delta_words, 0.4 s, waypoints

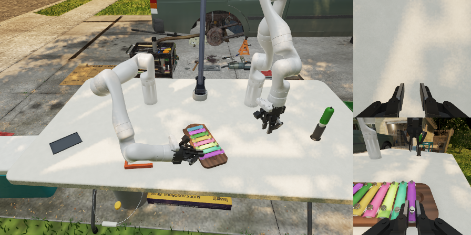R 78 738 651, 88 36 29, 32 -2 -95, 11. L 415 679 755, 0 100 0, -33 0 95, 30. Camera 790, -2 62 78, 100 3 0

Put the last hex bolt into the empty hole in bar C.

R down 4 close 4 L right 0
